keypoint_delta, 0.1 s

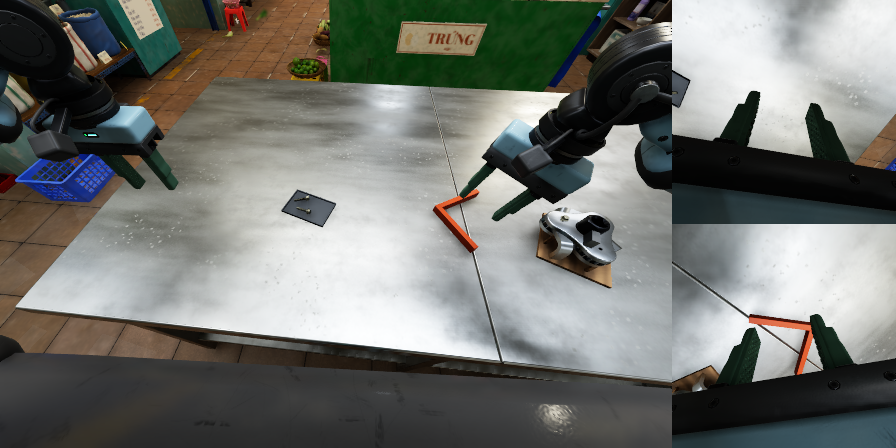R 253 305 262, -18 98 8, -75 -19 64, 54. L -316 287 293, 0 100 1, -100 0 4, 49. Base. Camera 458, 0 82 58, 100 0 0

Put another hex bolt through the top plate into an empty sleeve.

R478503504479500500495493514 L500500500500500500500500500 B500500500
